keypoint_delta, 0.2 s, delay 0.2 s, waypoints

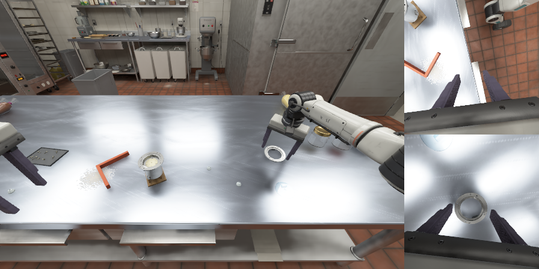R 329 474 503, 2 99 15, -78 -8 62, 99. L -423 337 206, 0 100 0, -8 0 -100, 60. Base. Head 0 37. Camera 505, 0 61 79, 100 0 0

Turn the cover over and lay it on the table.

R501512499 L500500499500501502500499502
